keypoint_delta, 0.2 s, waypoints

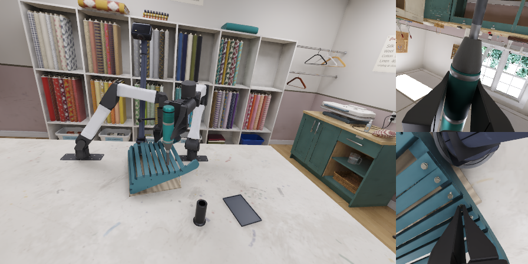R -195 450 928, 6 100 0, 2 0 100, 5. L -80 250 562, -34 19 -92, 94 2 -35, 37. Camera 556, 4 37 93, 99 -11 0

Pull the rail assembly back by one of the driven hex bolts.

R500500500500500505500500496 L500500500491500503509500497
